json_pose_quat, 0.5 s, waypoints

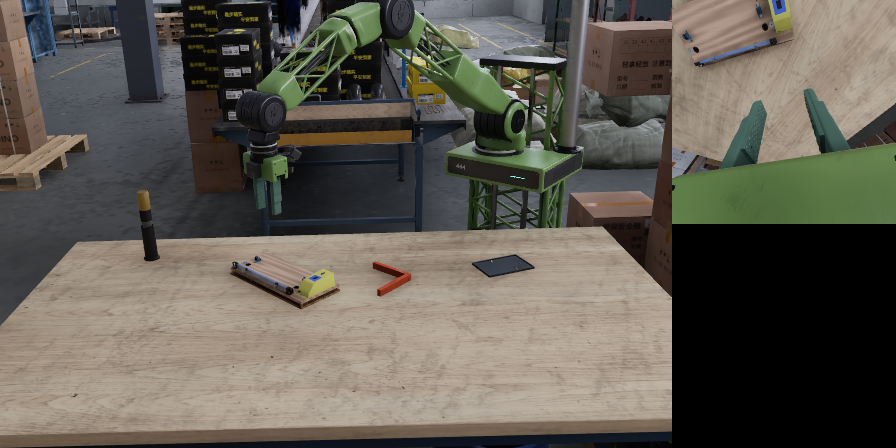R 1057 -78 278, -1 -1 -100, 9 100 -1, 50. Base. Camera 2113 1073 845, -70 -62 -37, -65 76 -3
{"arm": {"position": [1.057, -0.078, 0.278], "rotation": [0.006, -0.045, -0.999, 0.004], "gripper": 0.050}, "base": [0.000, 0.000, 0.000]}

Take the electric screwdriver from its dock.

{"arm": {"position": [1.057, -0.078, 0.262], "rotation": [0.003, -0.046, -0.999, 0.004]}}
